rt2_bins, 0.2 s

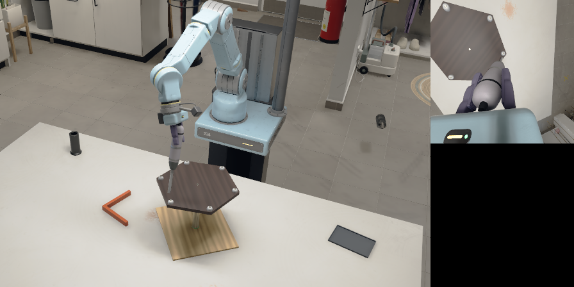R 661 28 399, 31 34 -89, 94 1 34, 34. Base. Camera 1850 564 1266, -79 -27 -56, -36 93 6

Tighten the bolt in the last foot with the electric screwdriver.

0 122 103 131 125 156 128 253 128 128 128
